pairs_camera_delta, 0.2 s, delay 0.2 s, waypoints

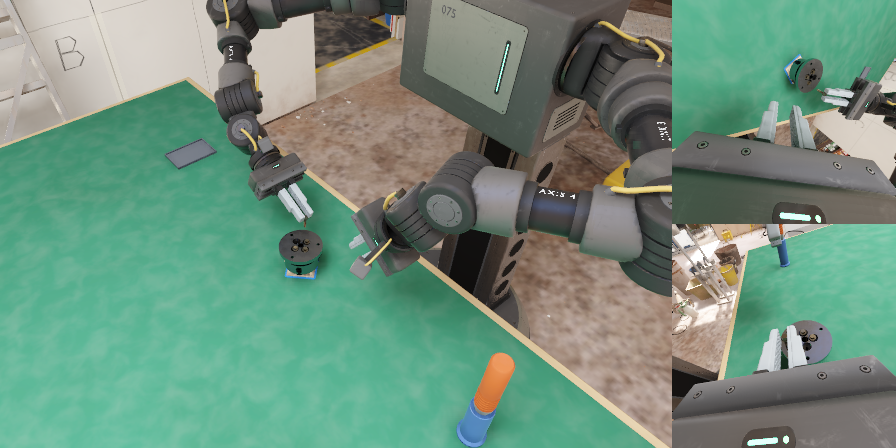R -66 -22 1022, 57 79 -20, -77 45 -45, 11. L 43 45 874, -35 27 90, -51 -86 6, 18. Base. Camera 827, 0 -71 -71

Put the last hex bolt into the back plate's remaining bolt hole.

R: position x=-2 y=+2 z=-1 grip=-10 | L: position x=+0 y=+0 z=+0 rotation rx=+0.0 ry=+0.0 rz=+0.1 | base forward=+0 left=+0 turn_left=+0.0
